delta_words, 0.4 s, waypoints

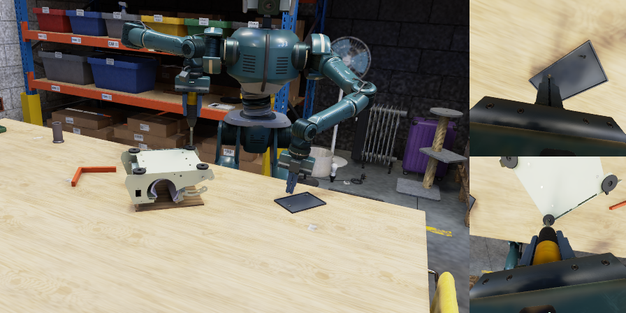R -126 324 1284, 0 100 1, -100 0 0, 35. L 215 537 1171, -11 99 0, 95 11 -30, 2. Base. Camera 579, 2 35 94, 100 -6 0

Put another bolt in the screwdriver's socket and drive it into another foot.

R right 61 up 21 near 28 tipaway 0 close 35 L left 40 up 20 away 12 tipaway 6 ccw 25 tipleft 17 close 1 B500500500
